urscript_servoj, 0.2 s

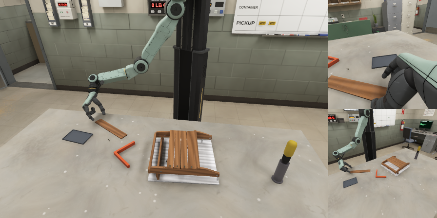R joints 44 28 52 53 -80 -40, 604 -218 48, -1 65 -76, 100 1 0, 42, tips 20 14 149, 20 98 150, 7 52 89, -14 48 80. Torso joints 689. Base. Camera 1147 823 768, -64 -56 -53, -65 76 -1
servoj([0.7627, 0.4931, 0.9097, 0.9305, -1.3952, -0.6941])
rq_move(162)
set_thumb([0.020, 0.014, 0.149])
set_index([0.020, 0.098, 0.150])
set_middle([0.007, 0.052, 0.089])
set_ring([-0.014, 0.048, 0.080])
set_torso([0.689])
set_base([0.000, 0.000, 0.0000])

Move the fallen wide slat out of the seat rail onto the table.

servoj([0.7358, 0.4242, 1.0957, 0.8698, -1.4086, -0.6229])
set_ring([-0.014, 0.049, 0.079])
set_base([0.000, 0.000, 0.0002])
